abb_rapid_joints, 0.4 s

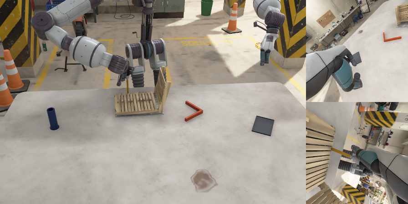R joints 26 72 -52 121 -62 84 -9, 257 -211 158, -12 88 -45, -95 -23 -20, 0, tips 86 117 97, 31 58 100, 7 49 86. L joints 68 78 -74 104 97 -44 -27, 603 418 234, 0 0 -100, -71 70 0, 16, tips 24 -33 133, 26 -84 135, 9 -55 93. Torso joints 561. Base. Camera 1711 -815 966, -75 37 -54, 44 90 0
T_ROB_R: MoveAbsJ [26.0,71.8,-51.8,121.2,-61.6,84.0,-8.8], vmax, fine, tool0;
T_ROB_R: g_MoveTo 0.0;
T_ROB_R: Set_thumb [86.1,116.6,97.4];
T_ROB_R: Set_index [31.4,57.7,100.4];
T_ROB_R: Set_middle [6.6,48.8,86.4];
T_ROB_L: MoveAbsJ [68.0,77.6,-73.8,103.5,96.5,-43.8,-27.1], vmax, fine, tool0;
T_ROB_L: g_MoveTo 16.0;
T_ROB_L: Set_thumb [24.0,-32.9,133.4];
T_ROB_L: Set_index [25.6,-84.0,135.2];
T_ROB_L: Set_middle [8.9,-54.5,92.8];
Set_torso [561.0];
Set_base [0.0,0.0,0.0];

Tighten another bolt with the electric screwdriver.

T_ROB_R: MoveAbsJ [25.9,71.8,-51.8,121.1,-61.8,84.0,-9.0], vmax, fine, tool0;
T_ROB_R: Set_thumb [83.3,117.6,98.3];
T_ROB_R: Set_index [31.3,57.6,95.8];
T_ROB_R: Set_middle [7.4,51.1,80.9];
T_ROB_L: g_MoveTo 15.7;
T_ROB_L: Set_thumb [23.9,-32.8,133.4];
T_ROB_L: Set_index [25.7,-84.1,135.2];
T_ROB_L: Set_middle [8.9,-54.5,92.9];
Set_base [0.1,0.0,0.0];
